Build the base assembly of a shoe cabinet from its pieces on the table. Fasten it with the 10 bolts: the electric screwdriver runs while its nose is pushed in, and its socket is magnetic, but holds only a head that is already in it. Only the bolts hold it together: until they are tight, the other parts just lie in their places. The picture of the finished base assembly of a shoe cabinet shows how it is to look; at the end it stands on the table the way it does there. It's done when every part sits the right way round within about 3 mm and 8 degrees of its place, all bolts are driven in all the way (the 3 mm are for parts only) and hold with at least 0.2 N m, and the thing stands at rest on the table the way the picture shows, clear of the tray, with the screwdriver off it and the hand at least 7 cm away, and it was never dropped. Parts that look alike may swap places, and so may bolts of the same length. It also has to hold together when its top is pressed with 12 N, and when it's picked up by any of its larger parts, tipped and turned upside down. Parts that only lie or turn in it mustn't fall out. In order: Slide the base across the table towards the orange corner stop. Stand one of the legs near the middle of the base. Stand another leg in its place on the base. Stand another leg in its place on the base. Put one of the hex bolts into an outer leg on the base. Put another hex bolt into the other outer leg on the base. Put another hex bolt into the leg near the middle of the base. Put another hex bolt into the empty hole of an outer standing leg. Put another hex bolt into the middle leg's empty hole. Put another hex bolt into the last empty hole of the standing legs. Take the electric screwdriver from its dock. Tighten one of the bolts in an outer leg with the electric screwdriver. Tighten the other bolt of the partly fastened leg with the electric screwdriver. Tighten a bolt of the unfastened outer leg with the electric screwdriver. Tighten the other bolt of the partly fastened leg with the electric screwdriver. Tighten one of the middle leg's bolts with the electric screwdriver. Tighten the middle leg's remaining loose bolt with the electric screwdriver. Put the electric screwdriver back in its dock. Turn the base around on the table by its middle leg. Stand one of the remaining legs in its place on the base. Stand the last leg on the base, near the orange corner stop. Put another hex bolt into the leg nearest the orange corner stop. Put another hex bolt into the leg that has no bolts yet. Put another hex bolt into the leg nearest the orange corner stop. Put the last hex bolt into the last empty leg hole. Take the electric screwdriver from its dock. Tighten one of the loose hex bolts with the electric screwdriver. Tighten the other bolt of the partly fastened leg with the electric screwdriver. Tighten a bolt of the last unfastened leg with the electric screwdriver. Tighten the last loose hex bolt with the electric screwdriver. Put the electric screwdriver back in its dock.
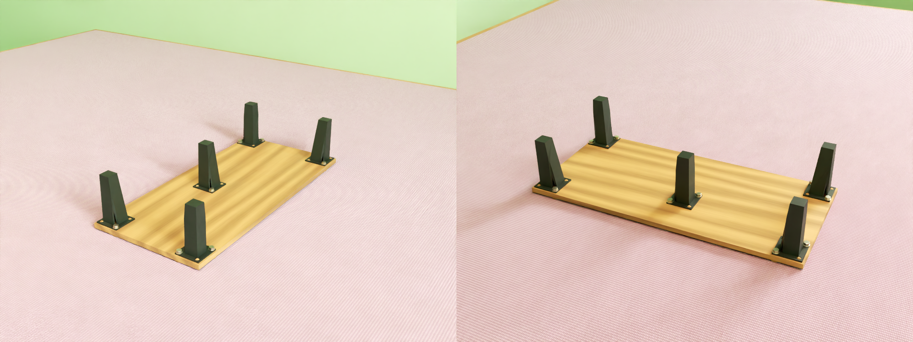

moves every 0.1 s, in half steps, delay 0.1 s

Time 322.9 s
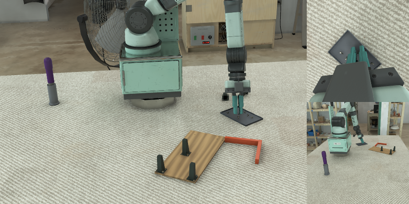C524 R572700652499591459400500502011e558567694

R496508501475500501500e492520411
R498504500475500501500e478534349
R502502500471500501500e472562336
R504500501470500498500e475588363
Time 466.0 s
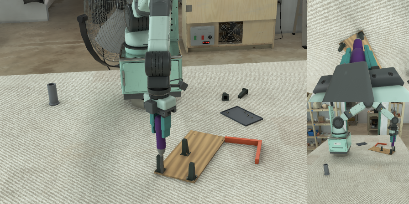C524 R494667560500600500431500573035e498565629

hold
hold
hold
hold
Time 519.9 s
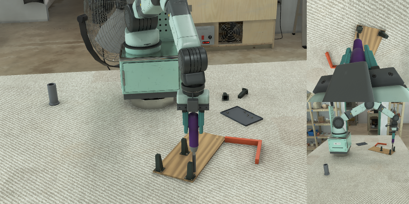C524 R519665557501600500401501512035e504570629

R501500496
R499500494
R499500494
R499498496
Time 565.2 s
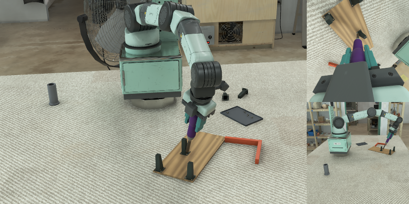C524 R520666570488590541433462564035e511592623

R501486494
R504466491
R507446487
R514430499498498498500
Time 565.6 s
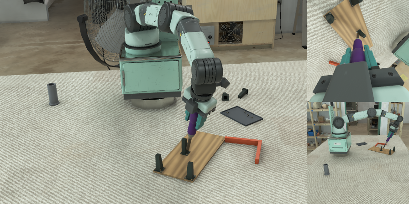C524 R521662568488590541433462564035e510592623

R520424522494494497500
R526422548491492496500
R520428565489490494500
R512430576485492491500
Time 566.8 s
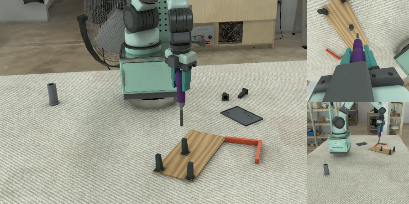C524 R511648596500600503431498572035e505537659

R498574487
R502548488
R503526493
R501510496
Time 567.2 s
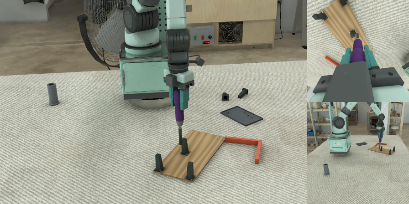C524 R510662594500600500432500573035e507544651

hold
R500498500
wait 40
R502498500
R506500499
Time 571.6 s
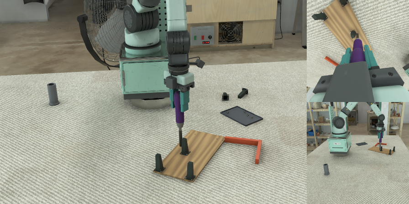C524 R511663594500600500432500573035e507545650

R510502500
R512502500
R512502500
R508504500
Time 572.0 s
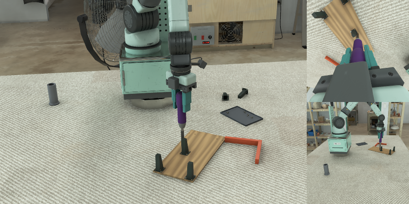C524 R513663594500600500432500573035e508545650

R504506501
R500504500
R500504500
hold
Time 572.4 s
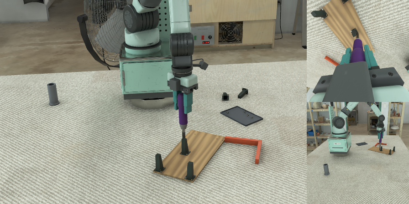C524 R513664594500600500432500573035e509546649

R500502500
hold
R500502500
R500502502
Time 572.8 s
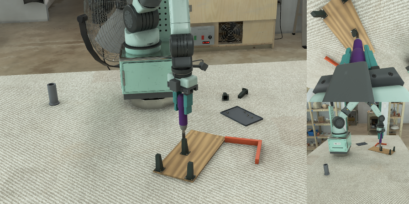C524 R513665594500600500432500573035e509546649

R500504502
hold
R500498500
hold
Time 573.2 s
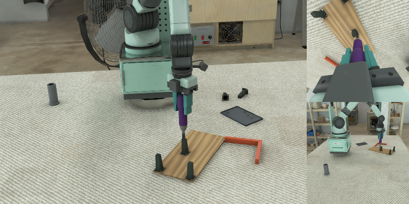C524 R513665594500600500432501573035e509546649

hold
hold
hold
hold
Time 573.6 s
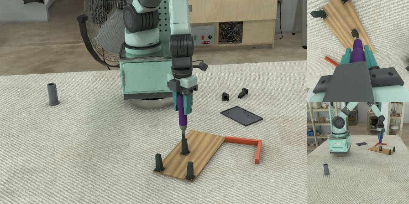C524 R513665594500600500432500573035e509546649

hold
hold
hold
hold
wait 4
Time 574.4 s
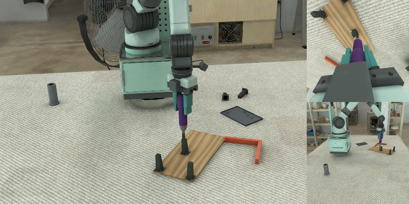C524 R513665594500600500432500573035e509546649

hold
hold
hold
R498498500
R498500500
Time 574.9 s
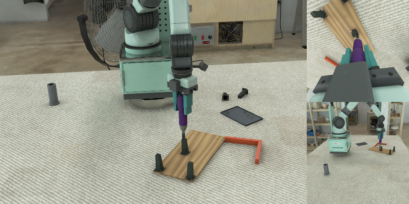C524 R513665594500600500432500573035e509546649

hold
R500502500
hold
R500504500
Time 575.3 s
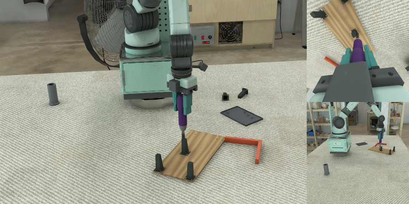C524 R513665594500600500432500573035e509546649

hold
R500506500
hold
R500508500
hold
R500508500
R500508500
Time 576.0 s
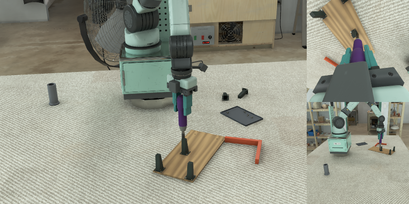C524 R513666594500600500432500573035e509547648

R500510502
hold
hold
hold
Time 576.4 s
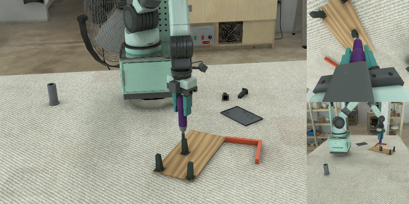C524 R513666594500600500432500573035e509547648

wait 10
R500508500
hold
R500510500
hold
R500512500
hold
R500514502
hold
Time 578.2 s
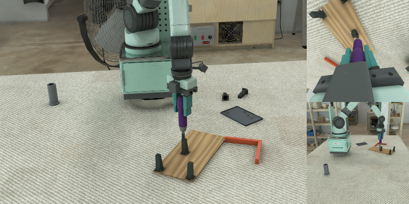C524 R513666594500600501432500573035e509547648

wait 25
R500512502
R500504502
R500496502
R500492500
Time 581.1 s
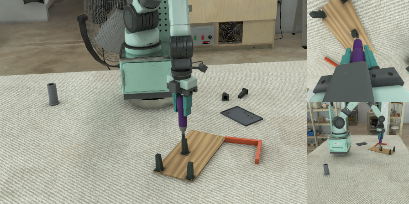C524 R513666594500600500432500573035e509547648

R500490500
R500488498
R498484500
R491484502
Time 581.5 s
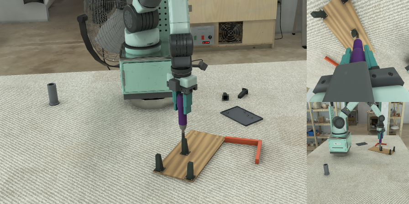C524 R513665594500600500432500573035e509546649

R489486506500500502500
R491492504
hold
hold
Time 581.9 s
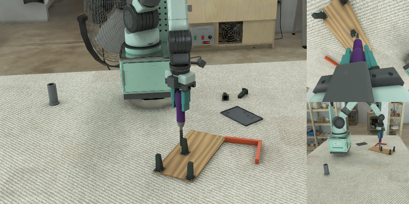C524 R511662595500600500432500573035e508544651

hold
hold
hold
hold
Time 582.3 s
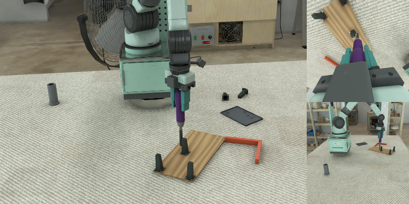C524 R511662595500600500432500573035e508544651

hold
hold
hold
hold
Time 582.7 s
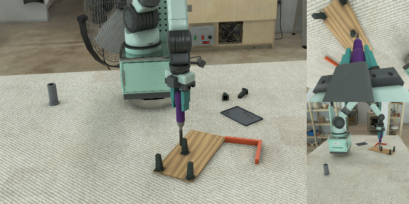C524 R511662595500600500432500573035e508544651

hold
hold
hold
hold
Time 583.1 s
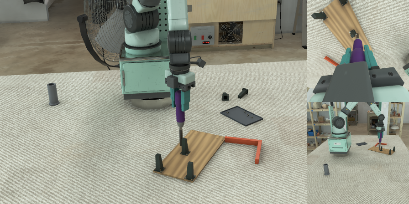C524 R511662595500600500432500573035e508544651

hold
hold
hold
hold
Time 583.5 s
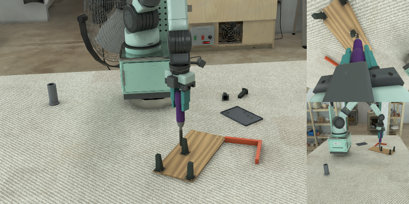C524 R511662595500600500432500573035e508544651

hold
hold
hold
hold
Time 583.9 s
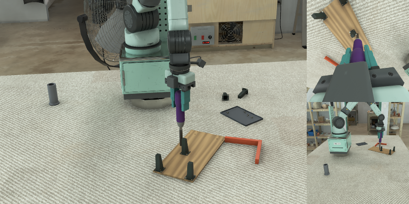C524 R511662595500600500432500573035e508544651

hold
hold
hold
hold
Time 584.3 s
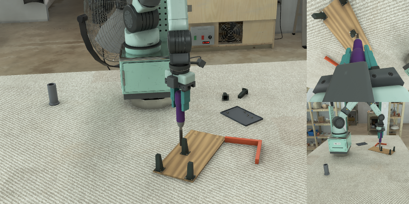C524 R511662595500600500432500573035e508544651

hold
hold
hold
hold
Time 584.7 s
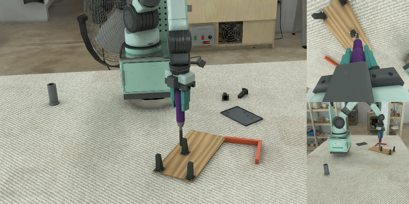C524 R511662595500600500432500573035e508544651

hold
hold
hold
hold
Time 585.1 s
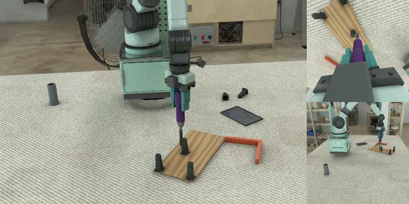C524 R511662595500600500432500573035e508544651

hold
hold
hold
hold
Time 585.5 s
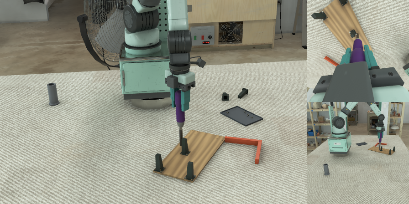C524 R511662595500600500432500573035e508544651

hold
hold
hold
hold
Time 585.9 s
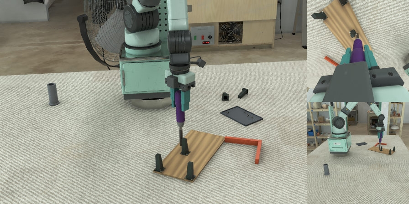C524 R511662595500600500432500573035e508544651

hold
R502500498
R507502497
R511502498
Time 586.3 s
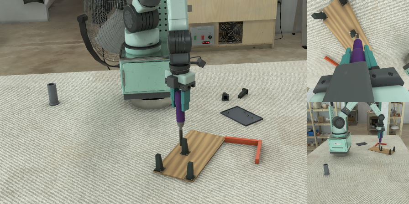C524 R511662594500600500432500573035e508544651

R511502498
R509504498
R504506499
R500506500
